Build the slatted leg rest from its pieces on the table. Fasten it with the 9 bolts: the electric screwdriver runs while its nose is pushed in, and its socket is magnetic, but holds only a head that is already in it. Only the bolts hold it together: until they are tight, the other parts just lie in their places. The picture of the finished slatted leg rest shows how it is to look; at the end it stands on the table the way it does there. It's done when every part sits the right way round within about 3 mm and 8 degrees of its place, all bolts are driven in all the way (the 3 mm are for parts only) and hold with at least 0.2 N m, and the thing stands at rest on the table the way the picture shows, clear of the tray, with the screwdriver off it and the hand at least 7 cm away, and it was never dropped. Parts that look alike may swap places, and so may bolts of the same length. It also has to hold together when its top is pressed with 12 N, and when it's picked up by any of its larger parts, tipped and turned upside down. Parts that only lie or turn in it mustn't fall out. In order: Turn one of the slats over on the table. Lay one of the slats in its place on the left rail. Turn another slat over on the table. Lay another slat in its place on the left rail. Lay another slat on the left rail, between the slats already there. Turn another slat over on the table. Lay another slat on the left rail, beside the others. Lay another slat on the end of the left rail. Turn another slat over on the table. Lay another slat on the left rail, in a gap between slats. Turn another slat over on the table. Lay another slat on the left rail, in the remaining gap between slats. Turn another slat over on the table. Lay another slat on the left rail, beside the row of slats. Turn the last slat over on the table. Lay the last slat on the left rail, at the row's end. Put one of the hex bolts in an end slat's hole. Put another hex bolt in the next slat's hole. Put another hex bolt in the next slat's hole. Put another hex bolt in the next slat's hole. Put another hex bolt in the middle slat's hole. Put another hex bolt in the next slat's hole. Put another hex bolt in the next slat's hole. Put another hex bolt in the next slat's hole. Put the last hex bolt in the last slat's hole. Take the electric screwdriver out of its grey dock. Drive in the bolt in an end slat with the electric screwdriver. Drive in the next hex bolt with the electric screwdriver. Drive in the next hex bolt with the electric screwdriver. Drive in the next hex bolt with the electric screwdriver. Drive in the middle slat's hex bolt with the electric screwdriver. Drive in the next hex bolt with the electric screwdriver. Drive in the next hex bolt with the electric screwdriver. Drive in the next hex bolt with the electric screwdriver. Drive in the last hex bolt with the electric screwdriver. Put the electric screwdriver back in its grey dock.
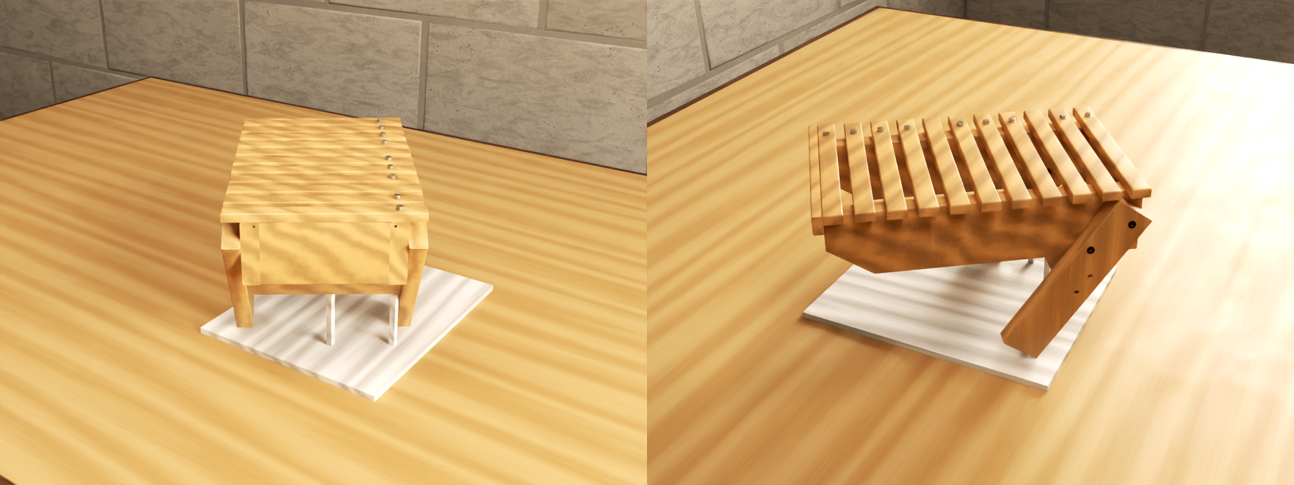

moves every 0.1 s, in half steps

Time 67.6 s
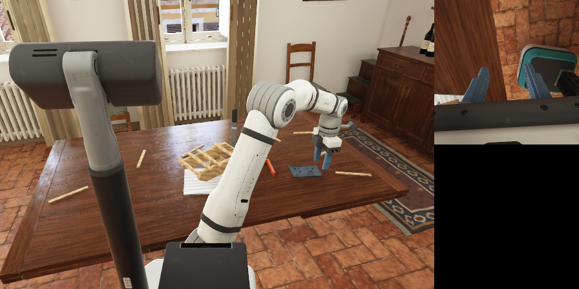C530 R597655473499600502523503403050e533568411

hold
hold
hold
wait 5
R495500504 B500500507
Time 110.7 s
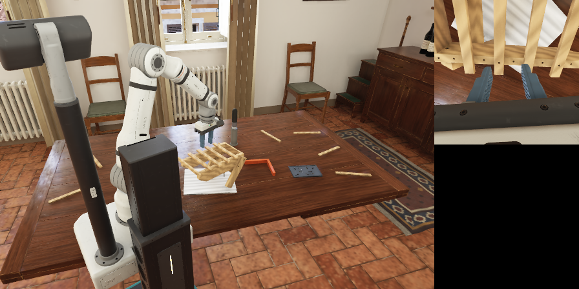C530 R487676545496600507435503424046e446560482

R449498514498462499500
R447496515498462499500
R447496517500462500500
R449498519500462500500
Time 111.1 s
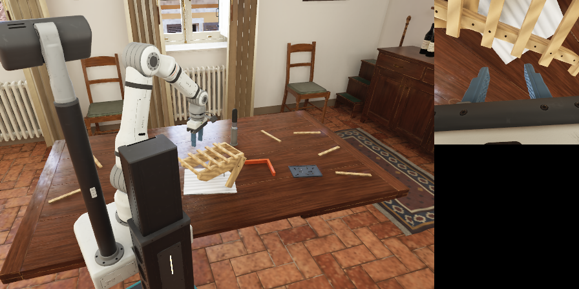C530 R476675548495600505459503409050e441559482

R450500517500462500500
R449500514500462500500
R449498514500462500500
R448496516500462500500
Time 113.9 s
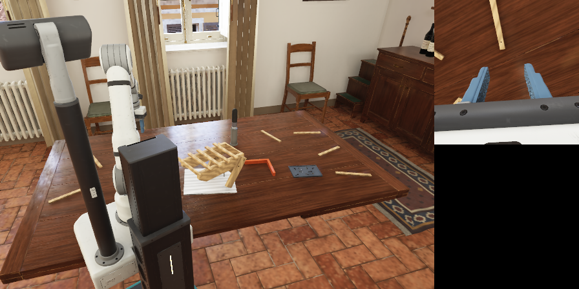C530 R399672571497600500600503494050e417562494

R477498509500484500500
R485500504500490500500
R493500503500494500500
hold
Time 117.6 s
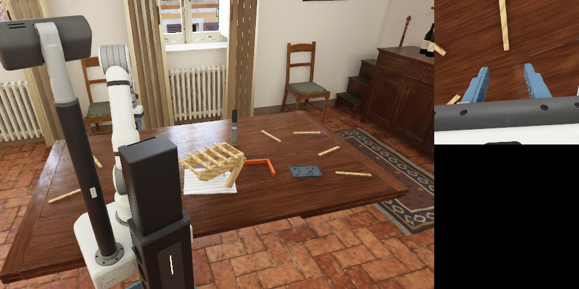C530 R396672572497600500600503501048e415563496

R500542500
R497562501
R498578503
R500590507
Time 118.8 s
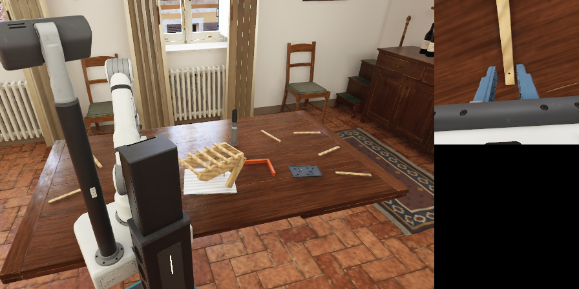C530 R395716574498600499600502501028e409581522

R503512499
hold
hold
hold
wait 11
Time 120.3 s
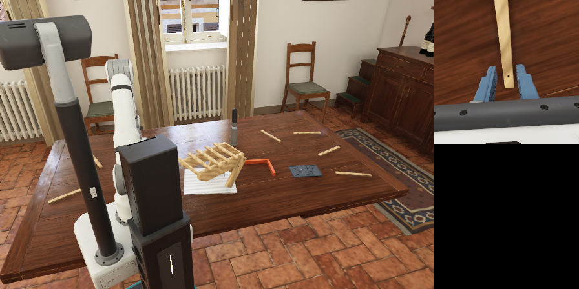C530 R395718574498600500600502501028e408581523

R500504500
R503512499
R503514499
R501512498
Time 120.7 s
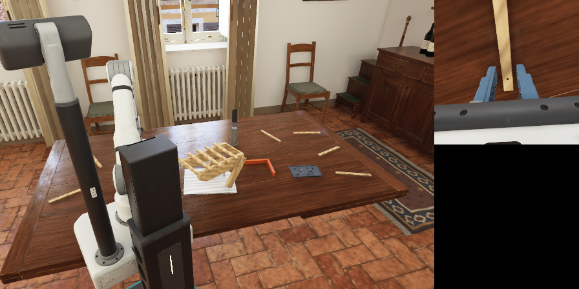C530 R396720574498600500600502501028e408582524

R501508498
hold
R501502498
R500502500502500501483
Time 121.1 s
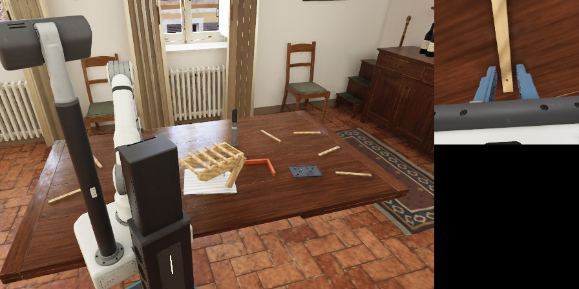C530 R396721574497600500600503501028e408583524

hold
hold
hold
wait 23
R501494498
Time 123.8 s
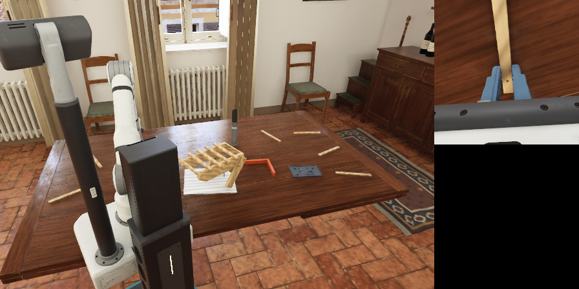C530 R396721574497600500600503501015e408583524

R501480498
R508462498500504500500
R520440499498512499500
R534422499498522499500
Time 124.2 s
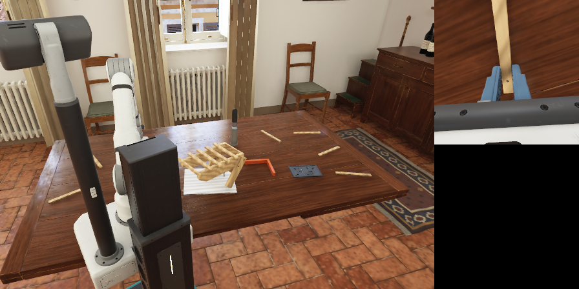C530 R398714574497600500600503497015e411579520

R546414497500530500500
R555414494499536502500
R555416496497538501500
R554416498498538499500
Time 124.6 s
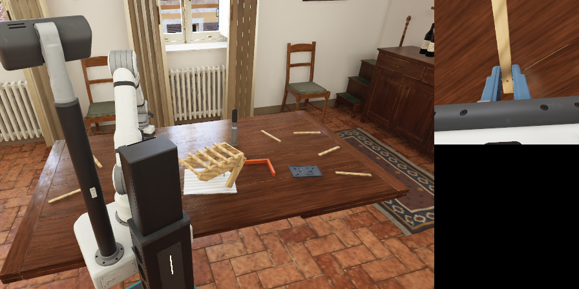C530 R409695573496600500596503473015e418569508

R553414500498538499500
R554418498500538500500
R555430496500538500500
R556442492498536499500
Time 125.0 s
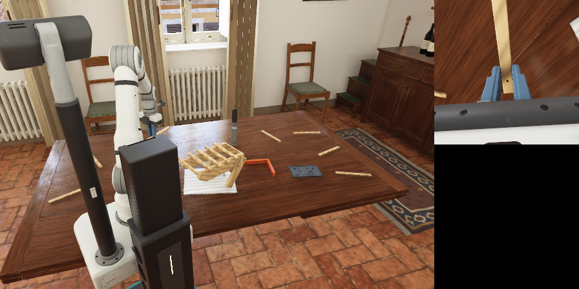C530 R420679573496600501585503447015e424563498

R556452489498536499500
R554462488500538500500
R553468485500538500500
R552476484500538500500
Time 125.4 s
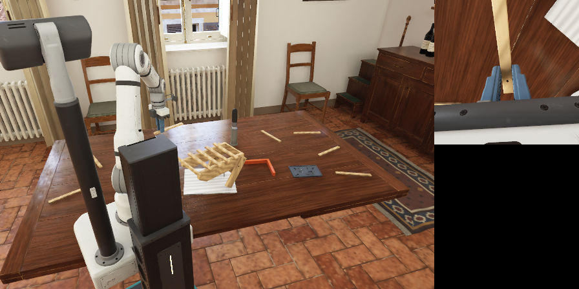C530 R432670570496600501567503426015e428561491

R552482484500536500500
R552488484497536501500
R550490483497538501500
R550494483500538500500
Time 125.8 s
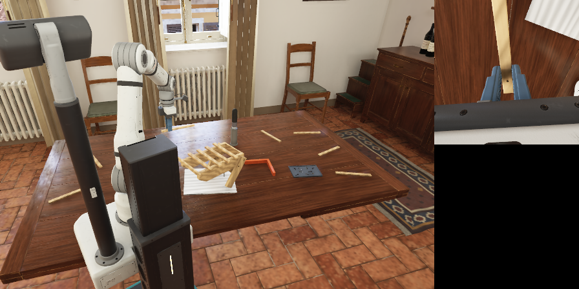C530 R443667567496600501544503410015e431560488

R550498480500538500500
R550500480500538500500
R552500480500536500500
R552500477500536500500
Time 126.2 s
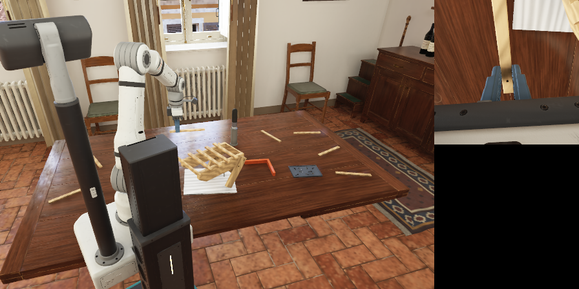C530 R454667563496600503518503402015e434559486

R550500473500538500500
R545502473500538500500
R542502473500536500500
R542502473500536500500
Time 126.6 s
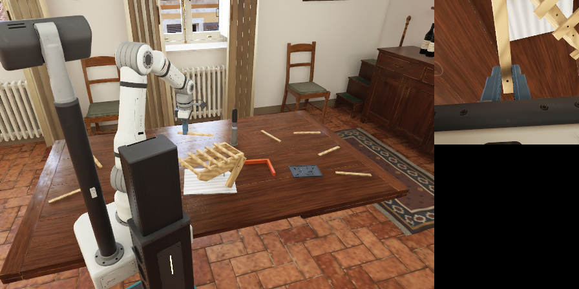C530 R464667557496600504490503401015e436558483

R545502477500538500500
R545502477500538500500
R543504476498538499500
R540504474500538500500
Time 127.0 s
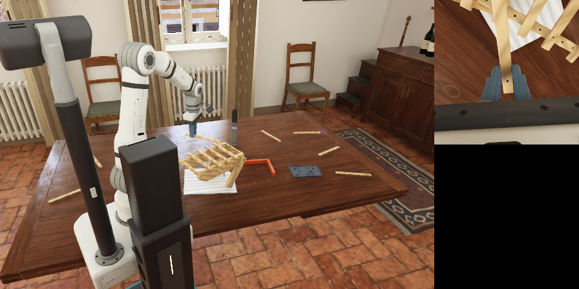C530 R474668552497600504463503407015e438558481

R539502471500536500500
R538502468500536500500
R538504465500538500500
R539504464500538500500
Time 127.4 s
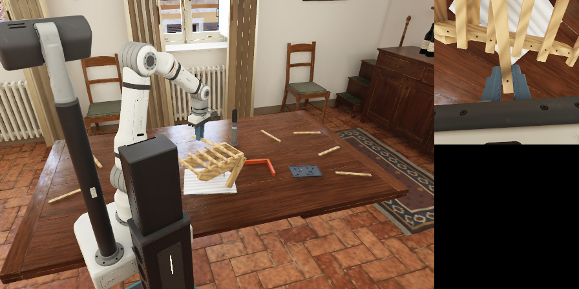C530 R482668545498600505439503421015e440558478

R538506465500534500500
R530516474500528500500
R520530485500520500500
R512536493498510499500
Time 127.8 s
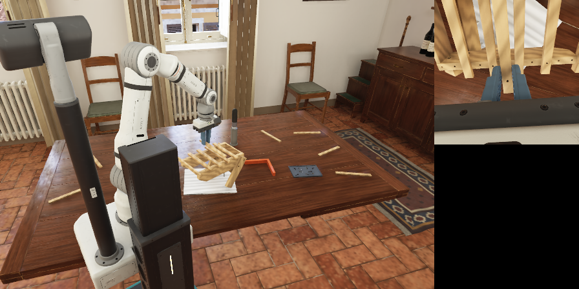C530 R488672539499600506424503435015e443558478

R503530499498504499500
R499518502
R499508502
hold
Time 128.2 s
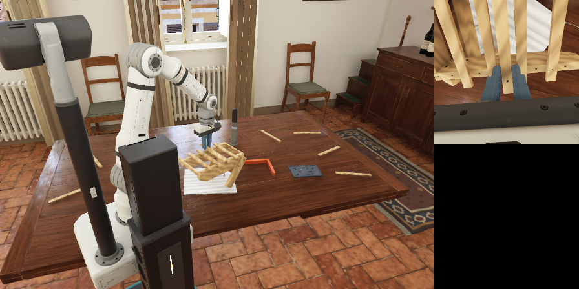C530 R489676539499600505422503437015e444559480

hold
hold
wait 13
R500506500
R499516497
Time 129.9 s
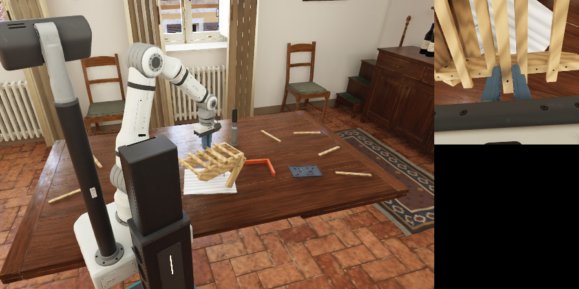C530 R489677539499600505423503437015e445559480

R499518497
R499512497
R500506500
R500504500
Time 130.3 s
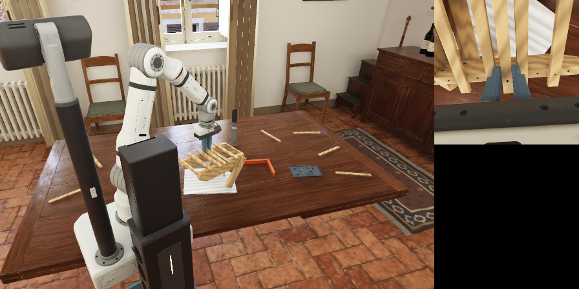C530 R489680539499600505423503437015e446560481

hold
hold
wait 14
R499500502502500501514
R499500502502500501505
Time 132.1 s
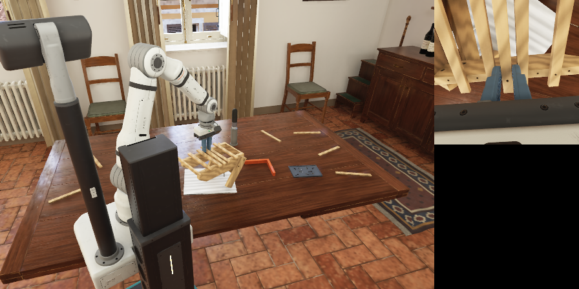C530 R489680539499600506422503437020e446560482

R500500500500500500500
hold
hold
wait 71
R500490500
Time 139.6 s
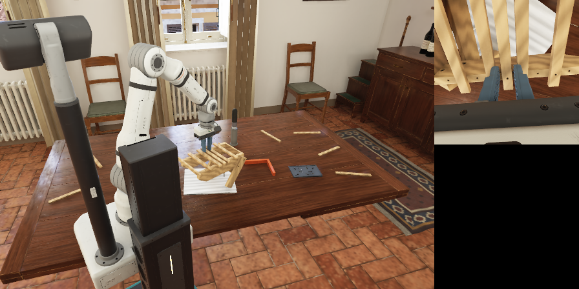C530 R489680539499600506423503437020e446560482

R497476498500500500530
R474470492500494500500
R447470486500486500500
R420480479500478500500
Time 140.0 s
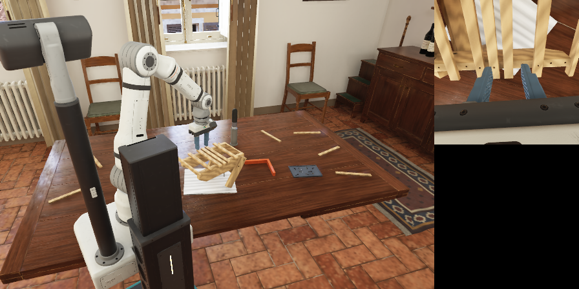C530 R481674537499600506427503432045e441558477

R404492478500474500500
R398500479498472499500
R398500479498472499500
R396498475500472500500
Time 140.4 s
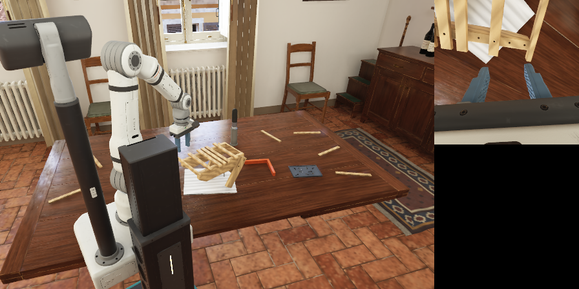C530 R460674532499600505442504418050e431555467

R393498473499472502500
R391498472499472502500
R392498470499472502500
R392498470499472502500
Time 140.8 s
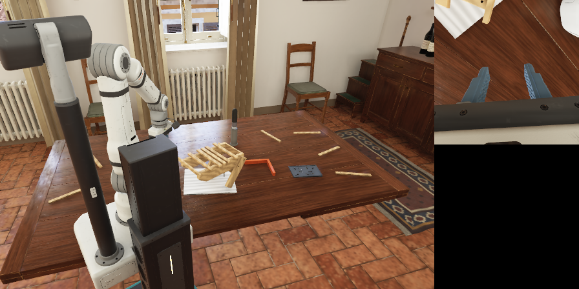C530 R437673526499600504460503408050e425554456

R391500475499472502500
R392498478500472500500
R392496478500472500500
R393496476499472502500
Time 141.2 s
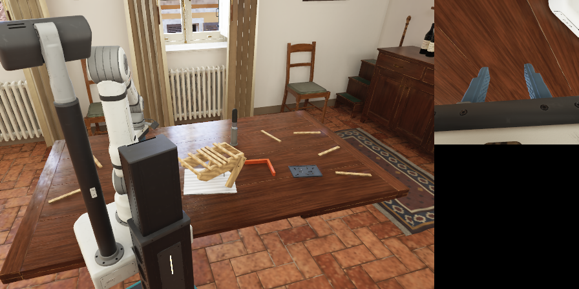C530 R414673521499600504480504402050e426554449

R395500477499472502500
R396500475499472502500
R395500473499472502500
R395498473499472502500
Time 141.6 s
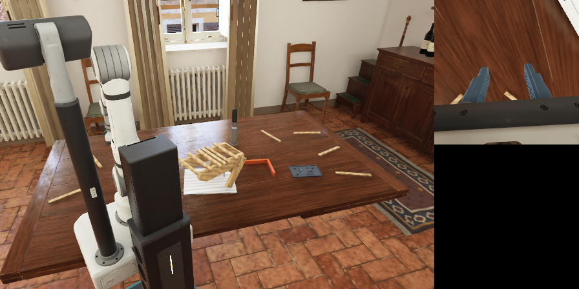C530 R392673516499600503501503400050e428554451

R393496473499472502500
R391498475499472502500
R389500478499472502500
R391502482499472502500
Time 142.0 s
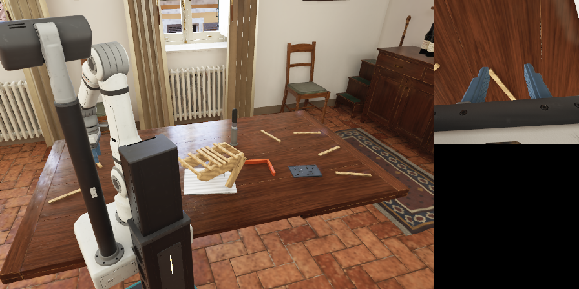C530 R370672510499600503521503402050e423554458

R394502482499472502500
R394500479499472502500
R390498477499472502500
R390496474499472502500
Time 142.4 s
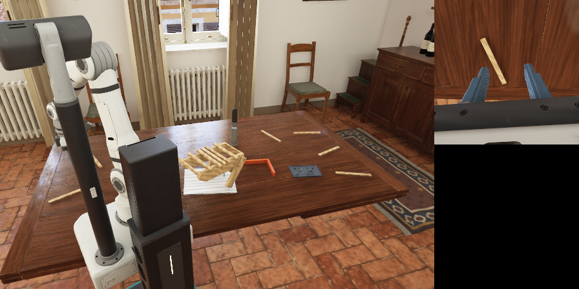C530 R348672506499600502541503409050e411555465

R394496474499472502500
R396498475500474500500
R400500476500476500500
R416502482499480502500
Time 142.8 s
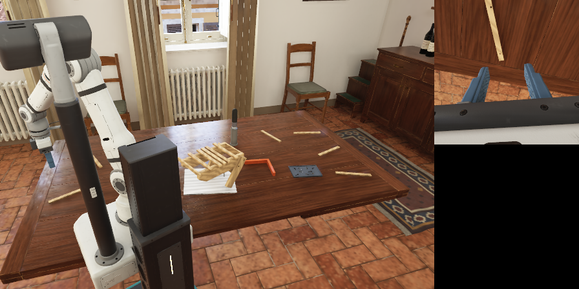C530 R326672500499600502557502418050e398559468

R437500489499484502500
R458498494499488502500
R473498494502492501500
R488500497
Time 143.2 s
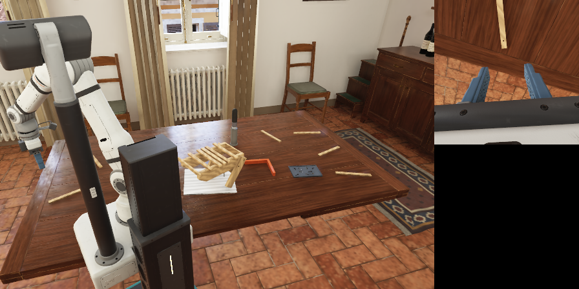C530 R318672499498600502563503423050e391561469

hold
hold
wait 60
R500500500500500500476
R502504501498500503500
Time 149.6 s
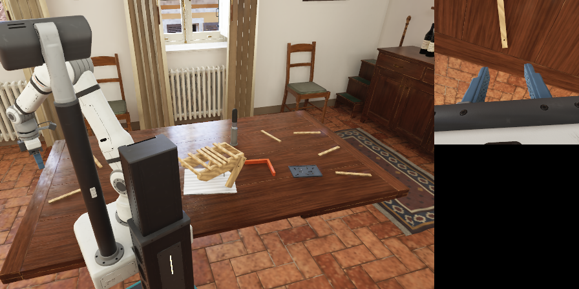C530 R318672499498600502563503423050e391561469

R506512506494500506500
R513522513491500510500
R520532516486500517500
R527538521483500522500
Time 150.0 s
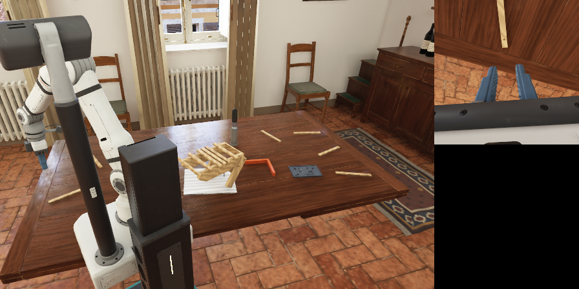C530 R320676501490599495563503422026e392561472

R529542525482500524500
R529542525483500522500
R529538522484500520500
R527536521485500519500
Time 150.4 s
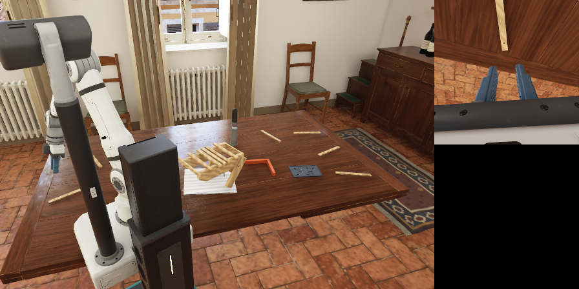C530 R326685506474595483562503422026e394562478

R526538522485500519500
R525538524484500520500
R526536525484500523500
R530538527484500523500
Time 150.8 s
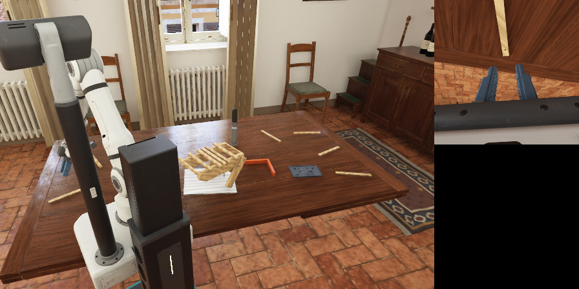C530 R332693511460587472562503421026e393565489

R530540530482498524500
R531544533479498527500
R533546534478500529500
R532546531479500527500
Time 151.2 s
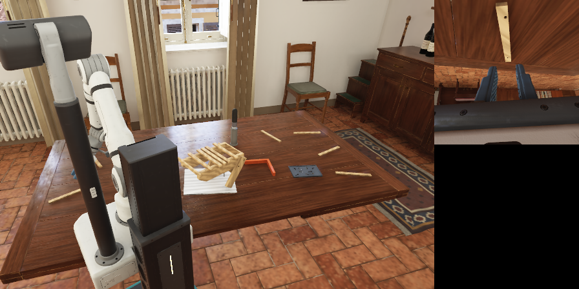C530 R338702517445573460562503421026e392575507

R530544527482500524500
R524546518487500515500
R513548509493500507500
R505540503
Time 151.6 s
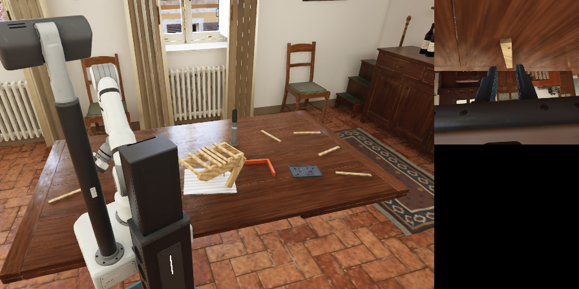C530 R343712522437561453561502421026e393587523

R502528501
R503514499
hold
R500500500
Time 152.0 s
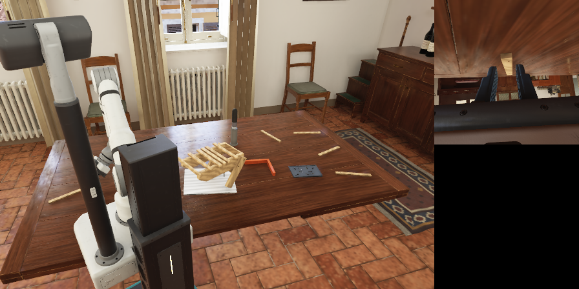C530 R343716522437561453561502421026e392590525

hold
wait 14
R503506499
R503512499
R502514501
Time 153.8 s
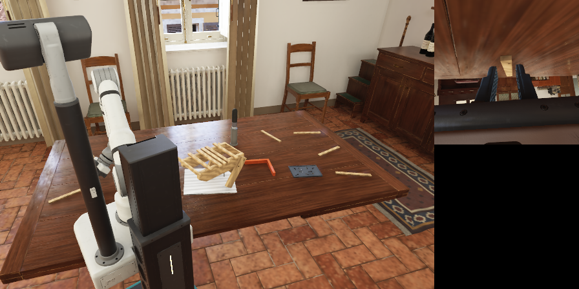C530 R343717522437562453561502421026e392591526

R500510500
R500506500
R501504498
hold
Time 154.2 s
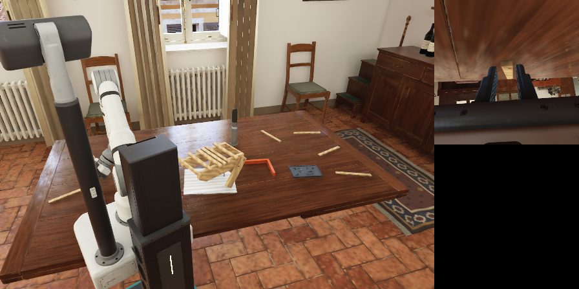C530 R343719522437562453561502421026e391592527

hold
R500500500500500500486
hold
hold
hold
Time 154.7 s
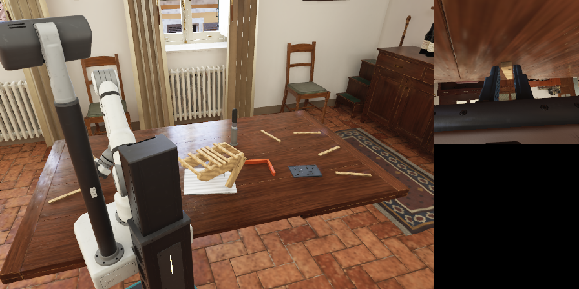C530 R343719522437561453561502421016e391592527

hold
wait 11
R500496500
R500486500
R500472500505500496500
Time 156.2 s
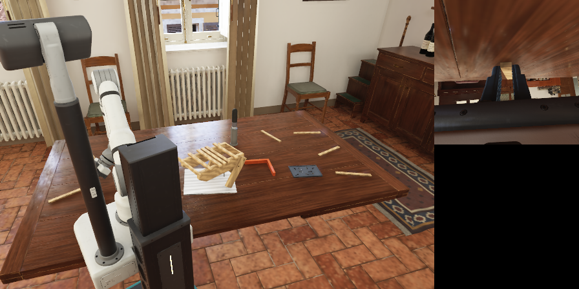C530 R343718522437562453561502421015e392591526

R500460500512500486500
R501452498517500478500
R502450497521500473500
R503448499525500471500
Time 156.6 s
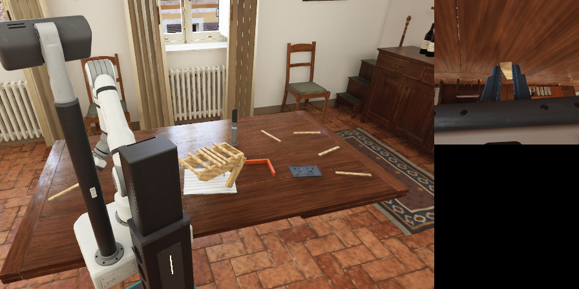C530 R344709522446575461561503421015e393578513

R502448501526500469500
R502450501523500470500
R503454499522498471500
R502458501522498471500
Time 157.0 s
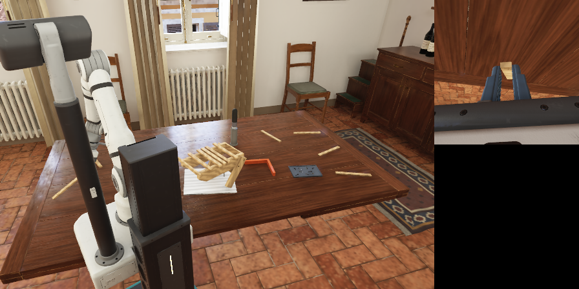C530 R345698522465590475563503422015e396567495

R502460501522500471500
R502462501521502473500
R500464500521500473500
R500466500521500473500
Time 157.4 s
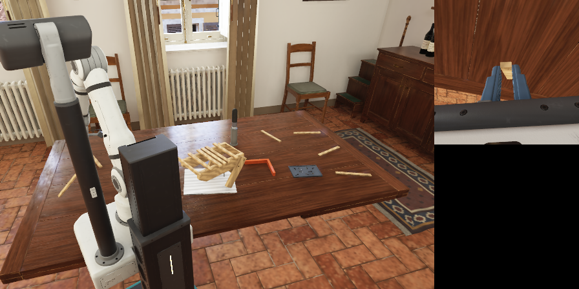C530 R345690522484598490563503423015e397562484

R502466501522500471500
R505468503525500471500
R504472505526500469500
R502476504526502469500
